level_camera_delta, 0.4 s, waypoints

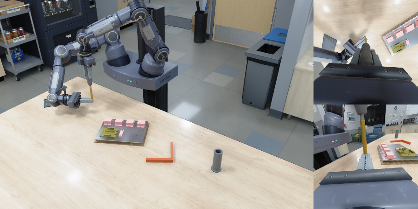R -404 911 1458, 100 0 -4, -4 0 -100, 2. L -395 743 1455, -2 100 0, 68 2 -73, 31. Base. Camera 1007, -1 54 84, 100 2 0

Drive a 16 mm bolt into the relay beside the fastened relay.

R500499500500500499498 L501498500499500500469 B500500500
